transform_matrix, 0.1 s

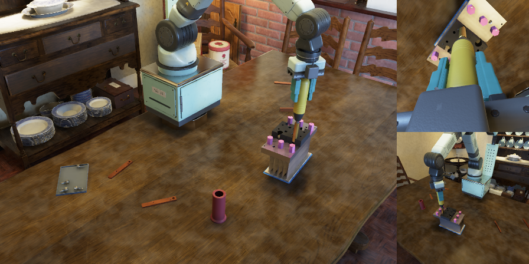R 522 -17 302, 0 0 -100, -55 -84 0, 36. Camera 1024 -1010 877, -57 61 -55, 73 68 0
matrix: 0.835 -0.550 -0.003 0.522 -0.550 -0.835 0.000 -0.017 -0.003 0.001 -1.000 0.302; gripper: 0.036

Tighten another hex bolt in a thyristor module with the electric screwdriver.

matrix: 0.835 -0.550 -0.003 0.522 -0.550 -0.835 0.004 -0.017 -0.004 -0.002 -1.000 0.299; gripper: 0.000
